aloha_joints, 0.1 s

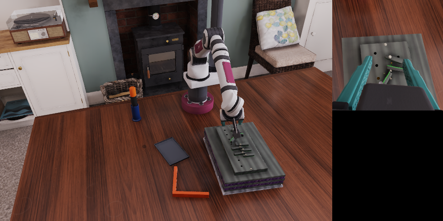R joints 7 48 74 -24 114 149, 366 12 914, -52 31 -80, 34 93 14, 53. Camera 1127 -416 1604, -79 17 -59, 25 97 -5
[0.129, 0.835, 1.289, -0.411, 1.989, 2.598, 0.66]

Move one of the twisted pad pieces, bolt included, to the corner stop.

[0.069, 0.928, 1.192, -0.418, 2.037, 2.766, 0.66]
